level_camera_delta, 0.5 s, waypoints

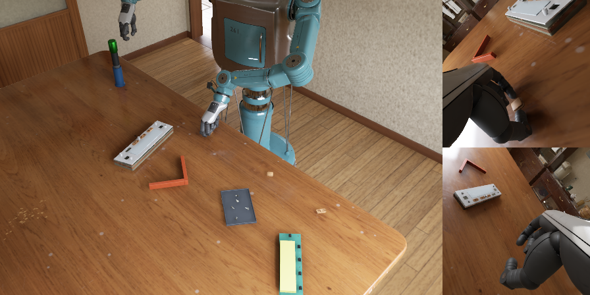R -379 782 1625, 0 100 0, -30 0 -95, 15, tips 17 26 107, 17 68 108, 6 43 74. L -55 1048 1333, 0 100 0, 54 0 84, 14, tips 17 -26 107, 17 -67 108, 7 -44 75. Base. Camera 1044, -1 64 77, 100 1 0

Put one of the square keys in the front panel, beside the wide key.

R499501500500500500501t500500500i500501500m500500500 L501501500500500500493t501495498i501504498m500500497 B500500500
